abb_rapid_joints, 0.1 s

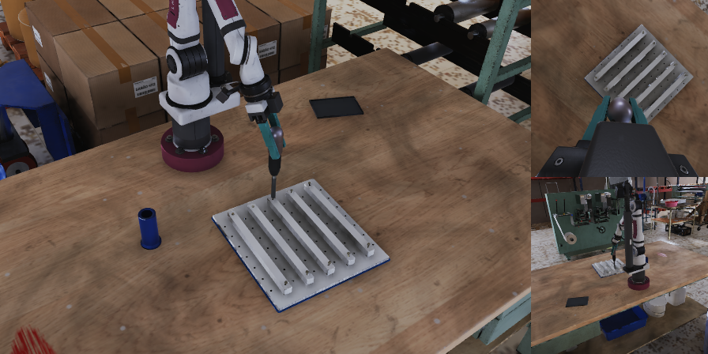R joints -3 -3 137 13 36 -61, 303 61 190, 28 21 -94, 59 -81 0, 34. Camera 1101 -553 968, -61 45 -65, 57 82 3
MoveAbsJ [-2.5,-3.1,137.1,13.1,36.0,-60.7], vmax, fine, tool0;
g_MoveTo 34.1;

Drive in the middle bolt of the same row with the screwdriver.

MoveAbsJ [-2.5,-2.7,137.5,13.6,35.2,-60.9], vmax, fine, tool0;
g_MoveTo 0.0;
